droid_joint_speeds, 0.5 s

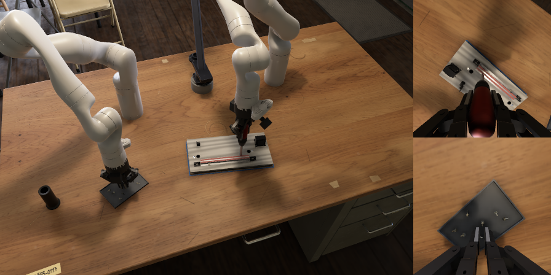R joints -50 49 -54 117 58 46 124, 428 -427 43, 0 0 -100, 27 96 0, 8. L joints 77 45 64 91 -42 71 -35, 433 14 168, 0 1 -100, 50 -86 -1, 32. Camera 1155 -357 1109, -60 20 -77, 31 95 0

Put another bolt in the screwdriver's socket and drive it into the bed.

[0.00, 0.00, 0.00, 0.00, 0.00, 0.00, 0.00, 0.90, 0.00, 0.00, 0.00, 0.00, 0.00, 0.00, 0.00, 1.00]
